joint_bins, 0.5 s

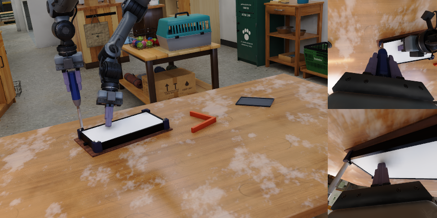R joints 39 35 -88 88 -27 -17 14, 395 -47 51, 16 51 -84, -96 -13 -27, 0. L joints 83 -7 -113 62 -67 5 -107, 497 -50 209, -1 1 -100, -100 -4 1, 30. Torso joints 574. Base. Camera 303 1313 583, -9 -93 -35, -99 13 -10

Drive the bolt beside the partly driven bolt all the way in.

128 128 128 128 128 128 128 0 127 128 127 127 129 128 128 0 128 128 128 128
